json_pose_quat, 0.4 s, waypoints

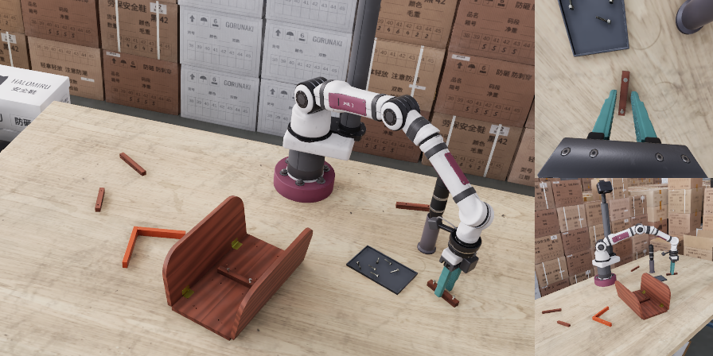R 319 409 23, -5 -7 -100, -79 62 0, 26. Camera 1606 226 1195, -79 -16 -59, -25 97 7
{"arm": {"position": [0.319, 0.409, 0.023], "rotation": [0.040, 0.438, -0.898, 0.019], "gripper": 0.026}}

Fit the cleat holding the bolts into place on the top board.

{"arm": {"position": [0.320, 0.409, 0.015], "rotation": [0.038, 0.438, -0.898, 0.019]}}
